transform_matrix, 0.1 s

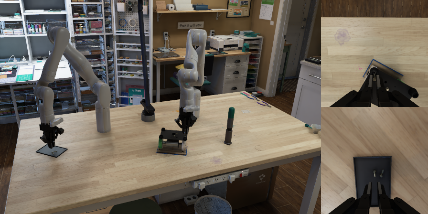R 233 -657 53, 0 0 -100, 73 -69 0, 11. L 514 47 161, 1 0 -100, 1 -100 0, 6. Camera 1773 -578 891, -86 33 -39, 35 94 1
right matrix: 0.685 0.728 -0.001 0.233 0.728 -0.685 -0.003 -0.657 -0.003 0.001 -1.000 0.053; gripper: 0.011
left matrix: 1.000 0.005 0.011 0.514 0.005 -1.000 0.002 0.047 0.011 -0.002 -1.000 0.161; gripper: 0.006

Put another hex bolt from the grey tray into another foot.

left matrix: 1.000 0.006 0.009 0.514 0.006 -1.000 0.002 0.048 0.009 -0.002 -1.000 0.152; gripper: 0.000
